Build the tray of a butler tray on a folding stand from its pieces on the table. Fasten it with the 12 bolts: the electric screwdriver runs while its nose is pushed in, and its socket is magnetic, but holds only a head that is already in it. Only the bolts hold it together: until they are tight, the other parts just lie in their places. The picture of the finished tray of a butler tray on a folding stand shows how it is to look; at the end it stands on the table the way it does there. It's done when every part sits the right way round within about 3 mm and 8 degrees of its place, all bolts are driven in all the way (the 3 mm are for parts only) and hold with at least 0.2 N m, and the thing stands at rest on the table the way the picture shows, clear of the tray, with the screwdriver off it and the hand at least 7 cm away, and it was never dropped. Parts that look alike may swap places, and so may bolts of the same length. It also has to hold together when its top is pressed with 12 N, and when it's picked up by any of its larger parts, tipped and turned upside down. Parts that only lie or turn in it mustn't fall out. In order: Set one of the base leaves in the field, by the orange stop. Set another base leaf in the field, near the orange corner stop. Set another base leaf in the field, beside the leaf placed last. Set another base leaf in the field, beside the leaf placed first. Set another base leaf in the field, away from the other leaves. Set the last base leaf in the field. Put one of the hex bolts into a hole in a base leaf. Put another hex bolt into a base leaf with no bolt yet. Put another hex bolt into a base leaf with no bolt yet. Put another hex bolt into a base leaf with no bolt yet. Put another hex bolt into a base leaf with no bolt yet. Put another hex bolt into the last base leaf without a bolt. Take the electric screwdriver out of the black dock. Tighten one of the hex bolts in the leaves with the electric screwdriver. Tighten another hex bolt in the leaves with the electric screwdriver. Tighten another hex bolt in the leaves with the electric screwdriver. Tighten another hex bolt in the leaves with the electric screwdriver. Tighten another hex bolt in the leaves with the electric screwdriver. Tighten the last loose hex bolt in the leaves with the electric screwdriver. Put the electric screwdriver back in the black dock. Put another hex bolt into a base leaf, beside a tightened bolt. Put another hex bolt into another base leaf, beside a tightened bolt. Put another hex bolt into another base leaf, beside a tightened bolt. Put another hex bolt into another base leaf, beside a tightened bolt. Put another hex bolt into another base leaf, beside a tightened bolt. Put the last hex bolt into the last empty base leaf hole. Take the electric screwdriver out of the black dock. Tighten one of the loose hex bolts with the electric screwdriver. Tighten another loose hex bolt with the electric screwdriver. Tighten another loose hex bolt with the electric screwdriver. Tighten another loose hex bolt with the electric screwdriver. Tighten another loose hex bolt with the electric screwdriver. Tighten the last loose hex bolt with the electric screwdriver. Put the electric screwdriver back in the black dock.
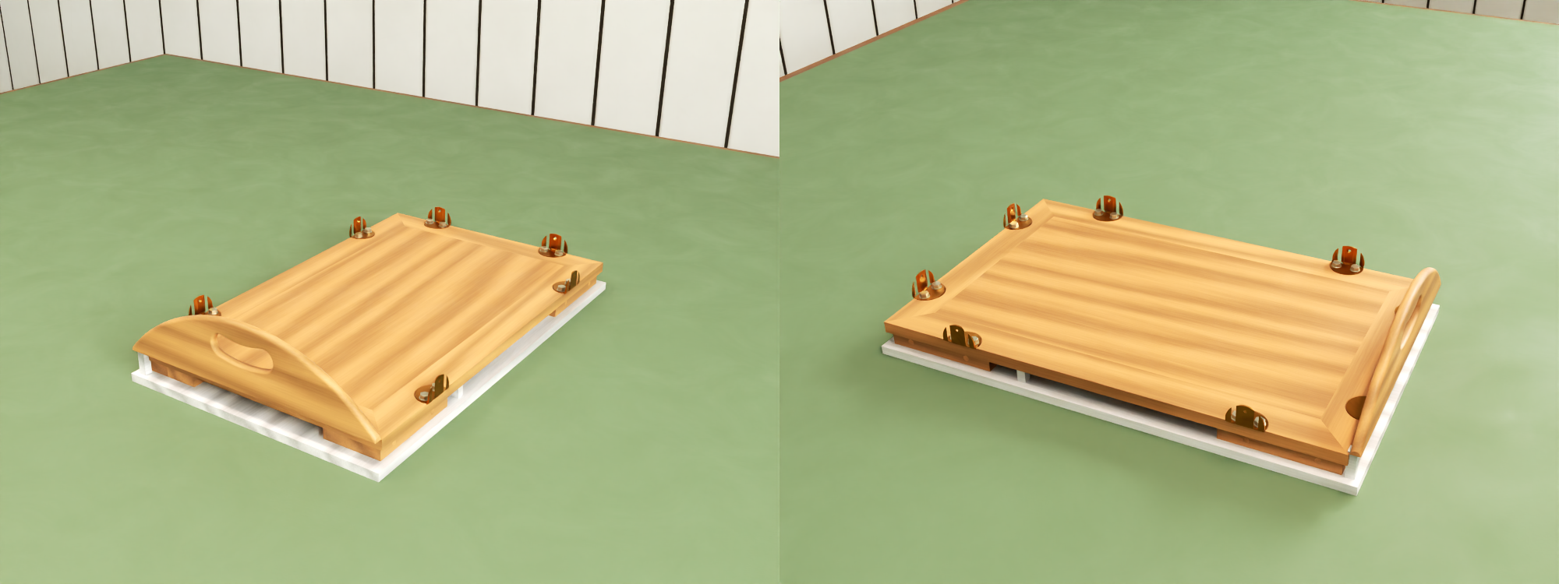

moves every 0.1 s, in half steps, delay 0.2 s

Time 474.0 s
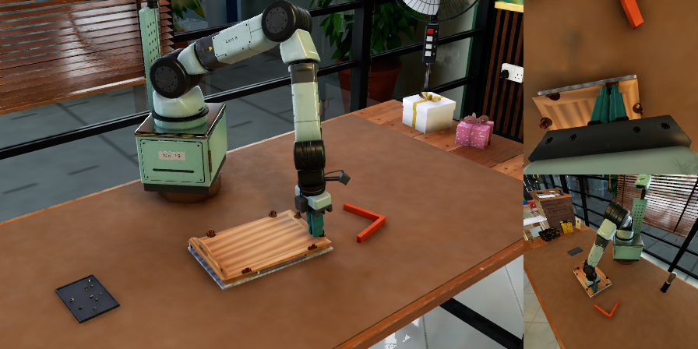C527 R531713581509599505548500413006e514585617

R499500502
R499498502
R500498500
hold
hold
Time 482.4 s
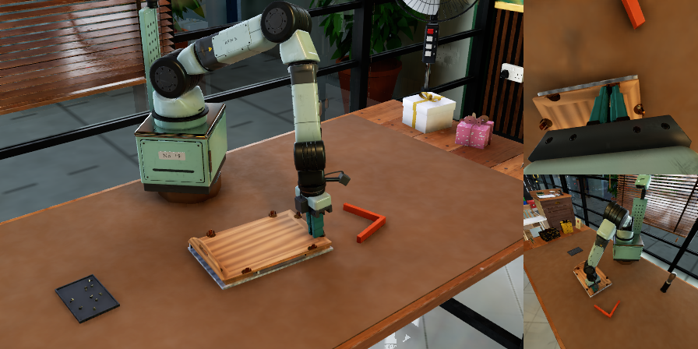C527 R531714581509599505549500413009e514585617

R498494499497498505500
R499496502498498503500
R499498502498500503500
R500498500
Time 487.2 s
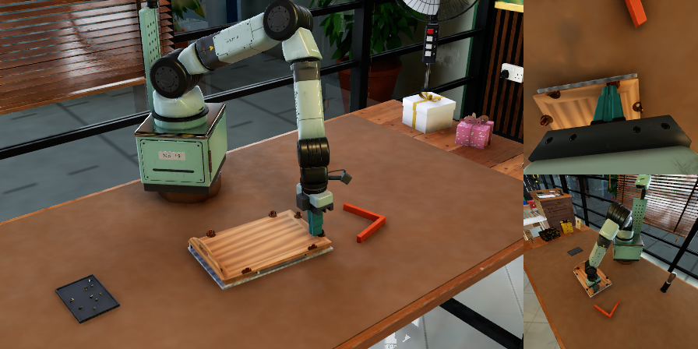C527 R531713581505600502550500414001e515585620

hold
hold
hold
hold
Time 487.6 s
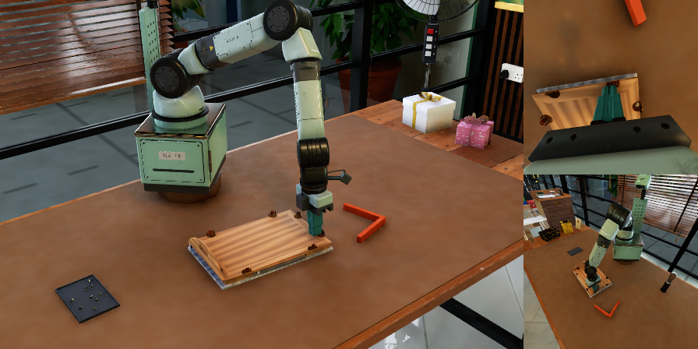C527 R531713581505600502550500413001e515585620

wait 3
R500500500
R499498502
R500496500
R500494500
R498496499
R497498498
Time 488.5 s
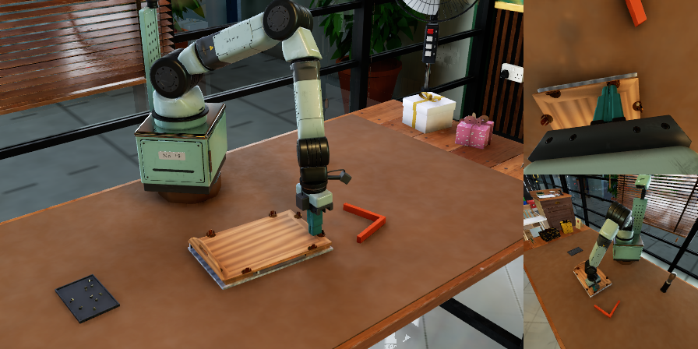C527 R531713581505600502550500413001e515585620

R495498497
R494498498
R494500498
R495500497
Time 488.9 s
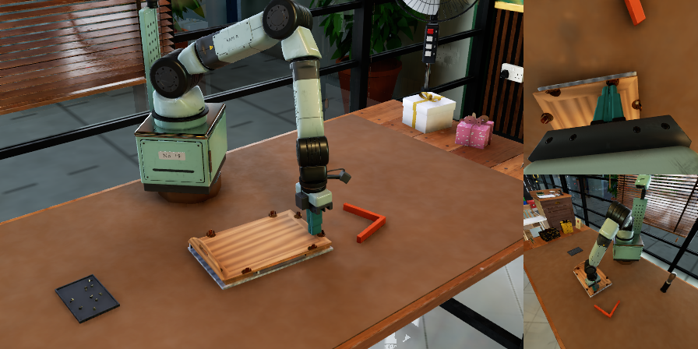C527 R530712580505600502550500413001e514584620

hold
R500500500
hold
hold
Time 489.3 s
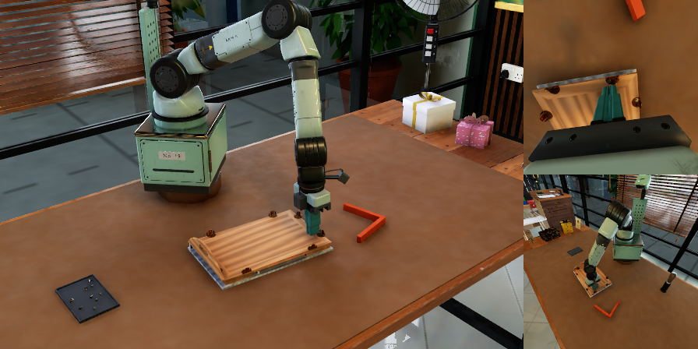C527 R529712580505600502550500413001e514584619

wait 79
R500498500
R500492500
R500486500
R500482500
R491474496500502500500
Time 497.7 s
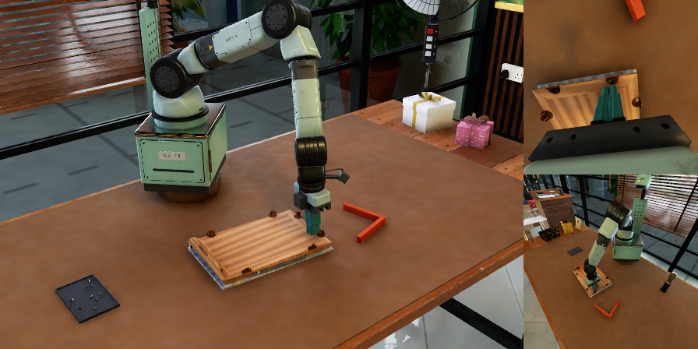C527 R529712580505600502550500413001e514584620

R477466491500504500500
R463460486499512502500
R451458482499520504500
R445460478498530506500
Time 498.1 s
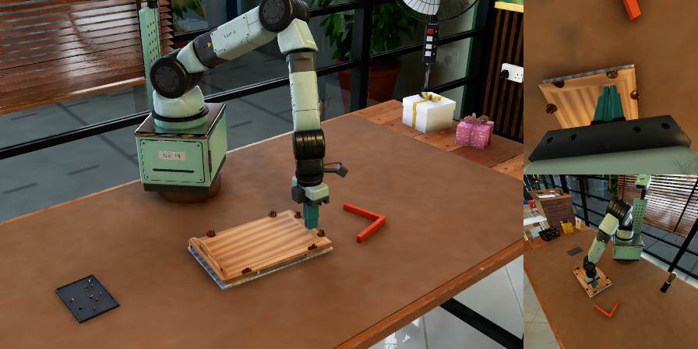C527 R526705579505600502548500412001e511577621

R441464473498538506511
R437472472499546509500
R434478472499554512500
R440486474499558512500
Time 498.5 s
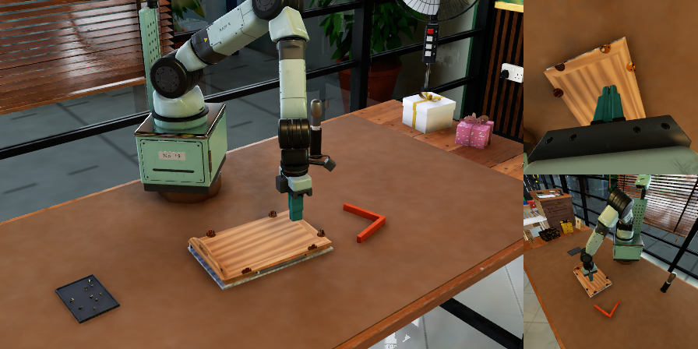C527 R516698575502600500530500405001e508573622

R443492474499560512500
R446498476501560513500
R447500477502558511500
R447498477505560511500
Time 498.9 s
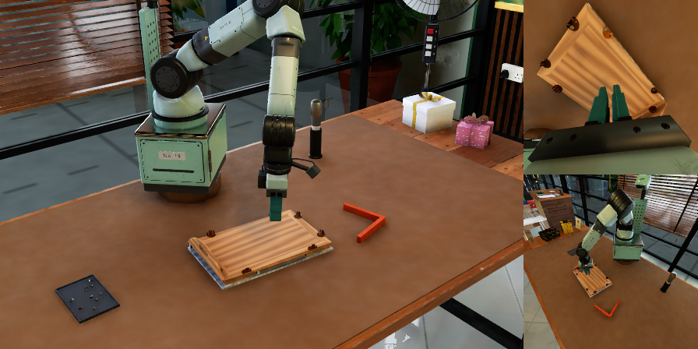C527 R503694569494600501489500401012e510575622

R452498478505560511500
R455500480505558511500
R456500483506560509500
R457500484507560507500
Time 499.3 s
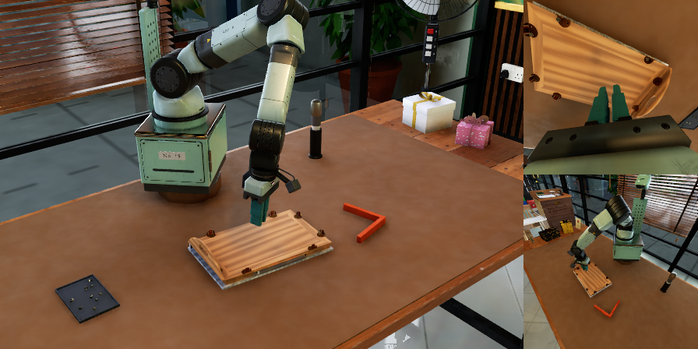C527 R493694564488599507449500414012e512581619

R460502484510558507500
R458502483510558507500
R457502484509558504500
R457500484510560503500
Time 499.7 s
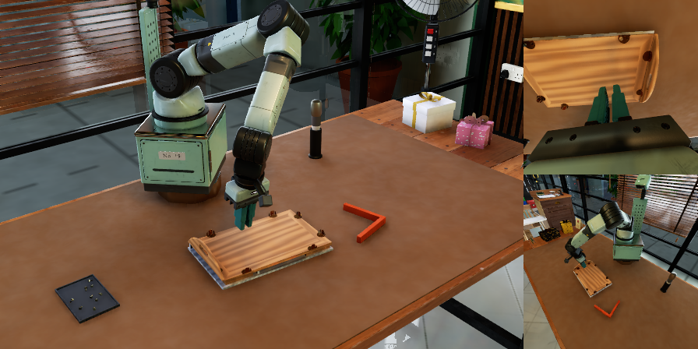C527 R483694560488597520415500448012e511588609

R458498483510560503500
R458500483510560503500
R460500484512560501500
R462500485511558498500
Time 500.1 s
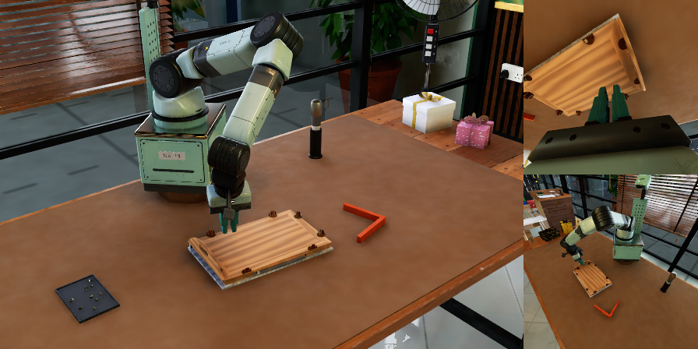C527 R475694557495595529401500483012e507591600

R463498483511558498500
R464498484510558497500e457516454
R463500483511558495500
R463500483509558494500
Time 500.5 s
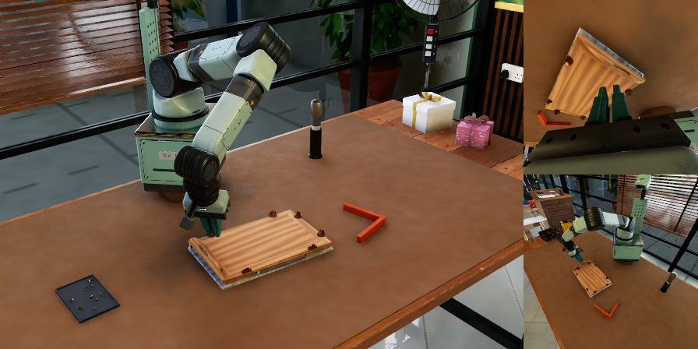C527 R466694553512592537405500532012e496595587

R464500484509560494500
R466500486507560493500
R463500486507558490500
R462498485507558490500
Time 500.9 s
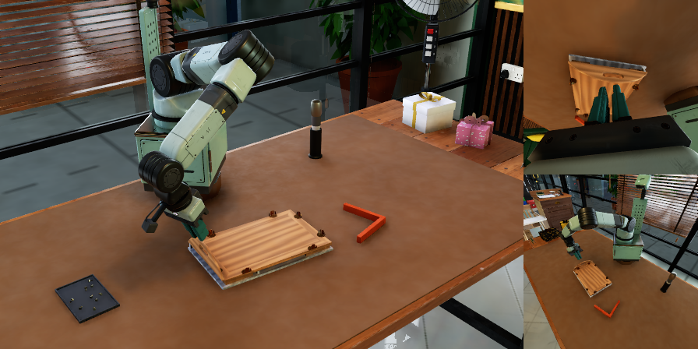C527 R459694550529589534424499565012e488597580

R463500486505560489500e453502474
R463502486504560491500
R462502485503558490500
R462502485503558490500
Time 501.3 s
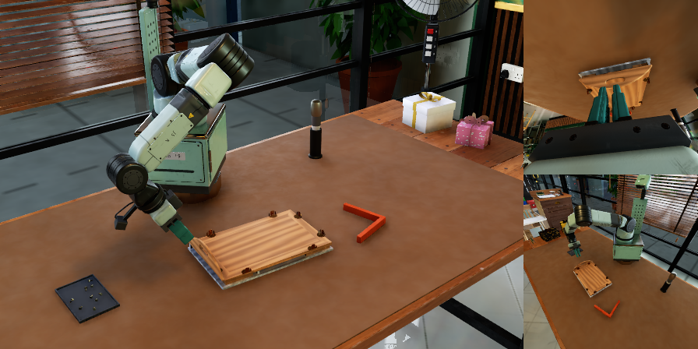C527 R451694547548585522458500591012e477597574

R460500487501560488500
R459500485500560490500
R457500484498560489500e461496489
R460500484497560490500
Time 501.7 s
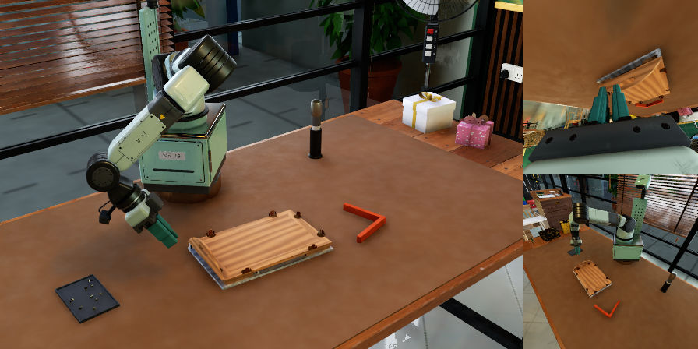C527 R442694544560580497506500600012e464595570

R460500484497558490500
R460498484494558491500
R458498483493558490500
R457500481493560493500e480494498
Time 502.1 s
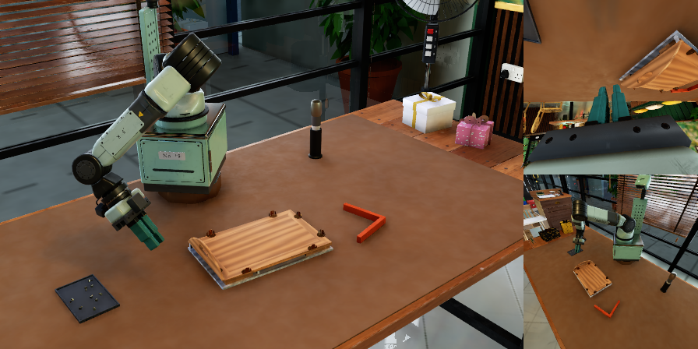C527 R435694541559576473542499591012e459594569

R457502481493560493500
R455502480492560494500
R452502481489560495500
R452502481489558495500e498500499
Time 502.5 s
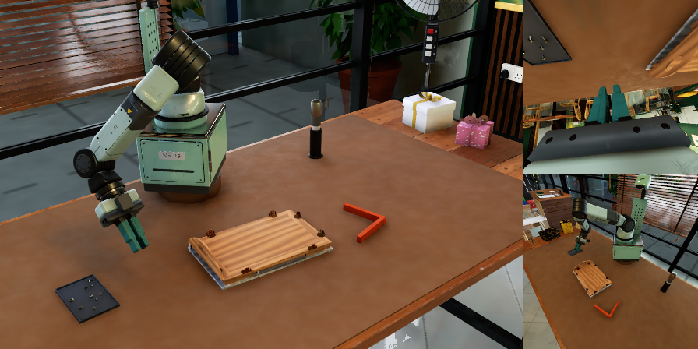C527 R424694536543570443580499560012e453592568

R449504478491558496500
R446506476490560497500
R439508476488560499500
R434512475489558502500
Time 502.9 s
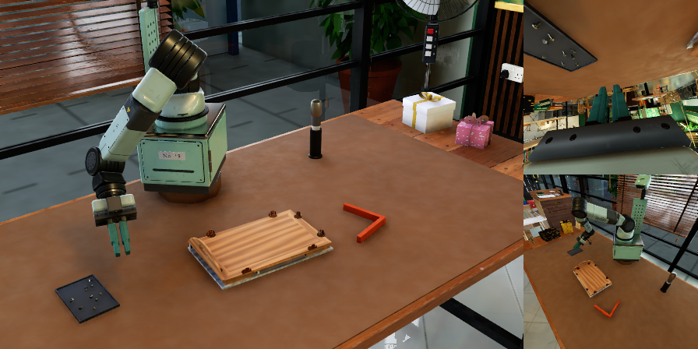C527 R415695533521565427596499527012e453592568

R431516473489556502500e515524493
R434518472492550501500
R437520472493540503500
R439522471496528502500
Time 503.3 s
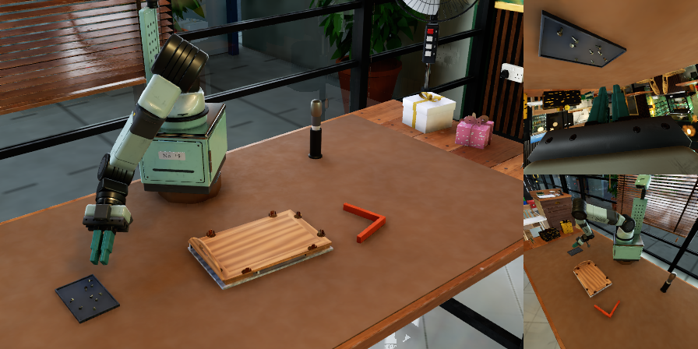C527 R402697527488558420599499485012e454595567

R440524474496520502500
R452522481497512500500
R468520487499506502500
R484516491
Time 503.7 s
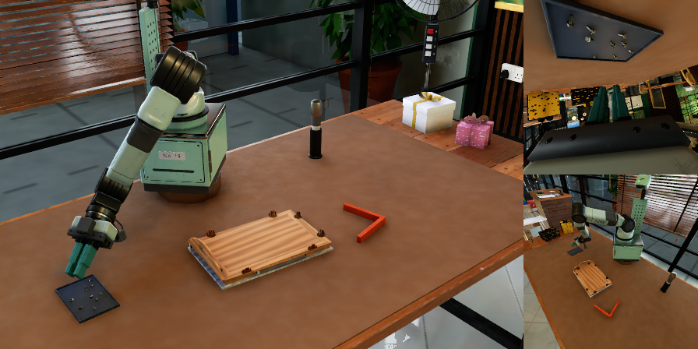C527 R389702522470555422593499463012e452601565

R495514497
hold
R500504500500502500500
hold
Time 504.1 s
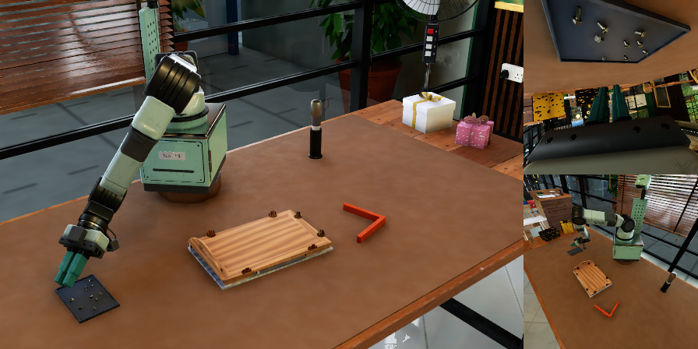C527 R385705520467554423592500461012e449605564

hold
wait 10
R500502503
R502508504
R502512504
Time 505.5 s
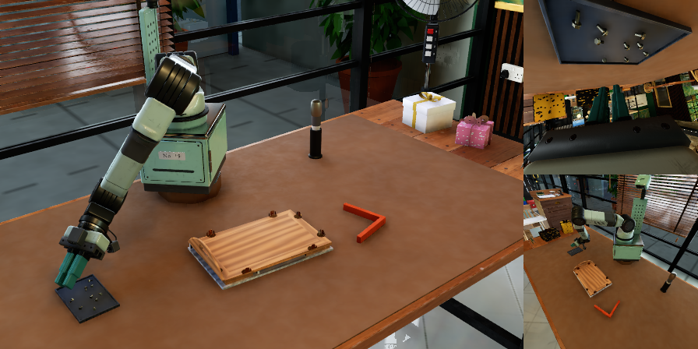C527 R385706520467554423592500460012e449606564

R502512504
R502510504
R502510504
R502510504
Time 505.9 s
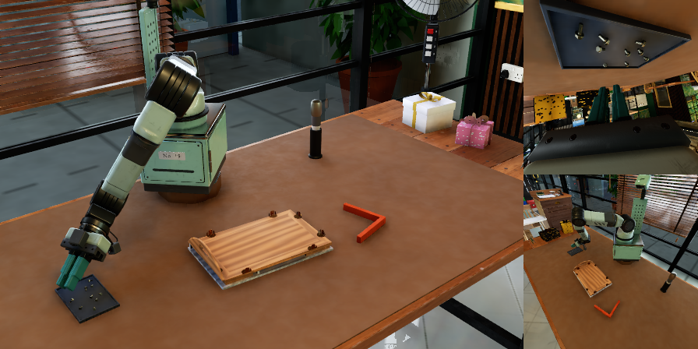C527 R385708521467555423592500460012e449608563

R500512503
R502512501
R502512501
R503510502
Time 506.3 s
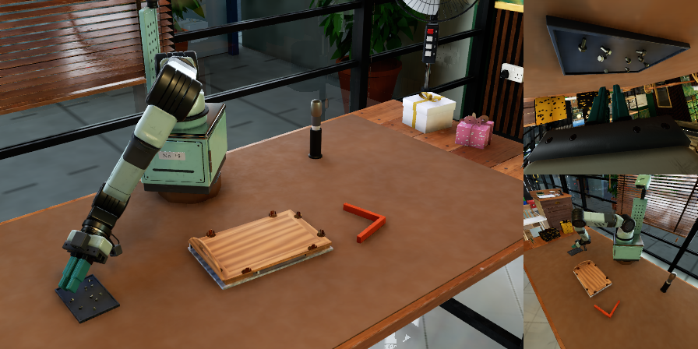C527 R385710521467554423592500460012e450610563

R502512504
R502512504
R500512503
R502510501
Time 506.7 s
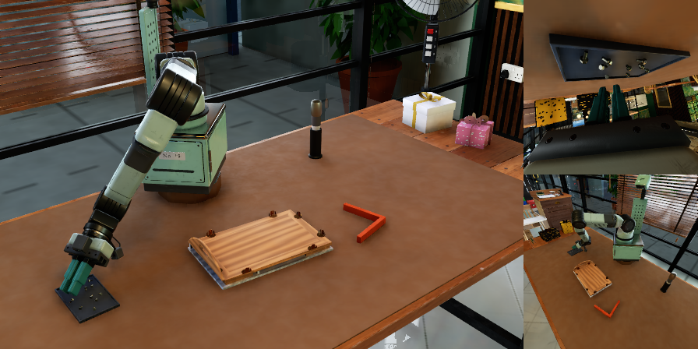C527 R386713522467554423592500460012e450612562

R500510500
R500508500
R499506502
R500504500
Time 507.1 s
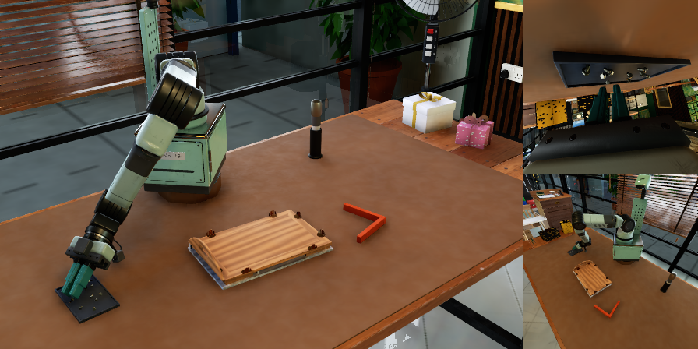C527 R386715522467554423592499460012e450614562

R500504500
hold
R500502500
hold
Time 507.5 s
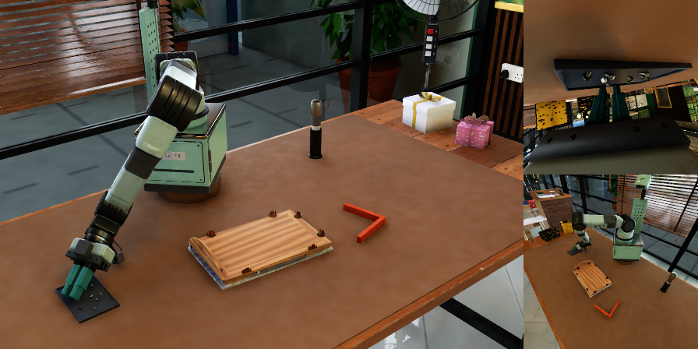C527 R386716522467554423592500460012e449615562

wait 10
R498502499
hold
hold
R500500500
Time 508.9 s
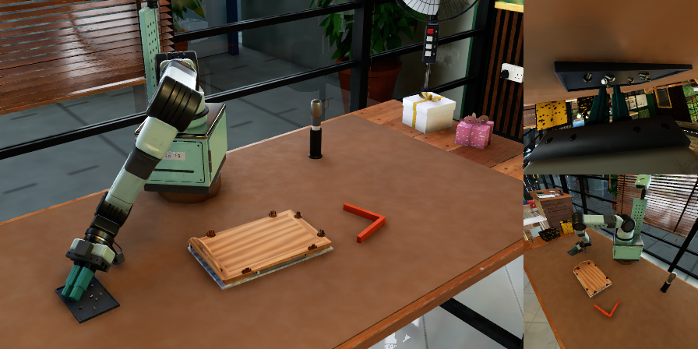C527 R386716522467554423592500460012e449616562

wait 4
R500500500500500500495
hold
hold
hold
R500500500500500500497
hold
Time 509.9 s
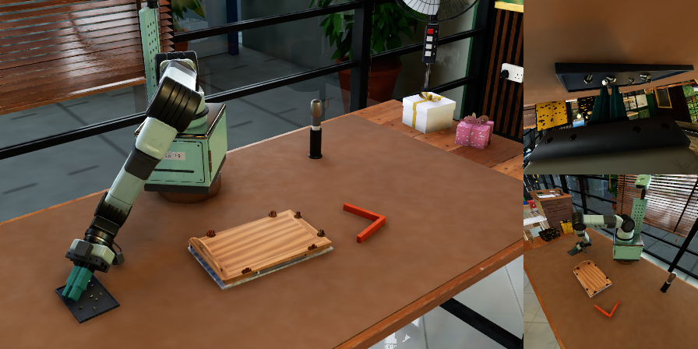C527 R386717522467554423592500460007e449616562

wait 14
R500498500
R500494500
R500486500
R502480501
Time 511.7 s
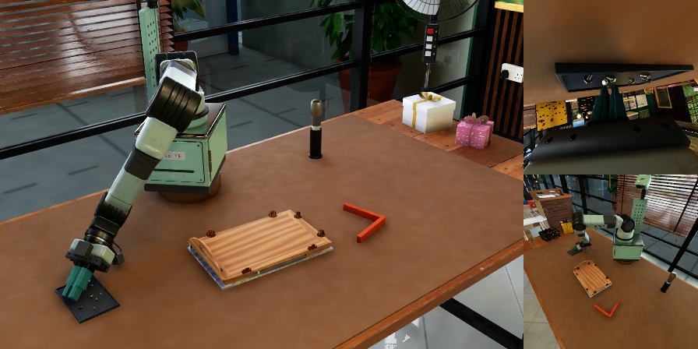C527 R386716522467554423592500460006e449616562

R505472503
R510462507500498500500e514466508
R524458515501492498500
R543462526504484498500
